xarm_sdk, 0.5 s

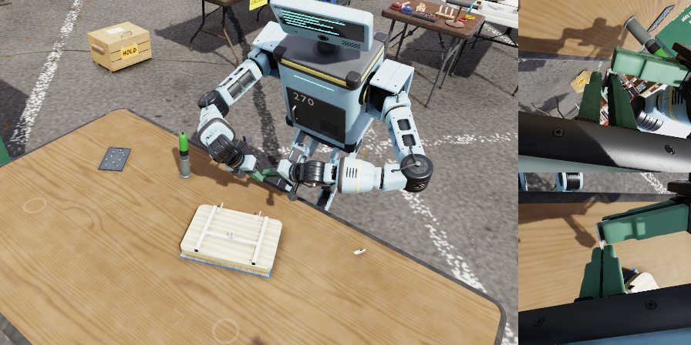R 468 -4 142, -51 44 -74, 0 86 51, 1. L 438 11 151, 0 -86 -50, 50 -44 75, 9. Base. Camera 1386 560 1094, -65 -40 -65, -57 82 7
right.set_servo_cartesian([467.9, -4.2, 142.3, 145.5, -26.4, -163.3])
right.set_gripper_position(4)
left.set_servo_cartesian([438.1, 10.6, 151.1, 124.0, 26.0, 16.2])
left.set_gripper_position(72)
base.move(0.0, 0.0, 0.0)

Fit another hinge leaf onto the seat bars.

right.set_servo_cartesian([479.8, -26.3, 137.9, 147.6, -24.7, -163.6])
left.set_servo_cartesian([436.8, 32.4, 165.0, 124.4, 25.6, 16.4])
left.set_gripper_position(111)
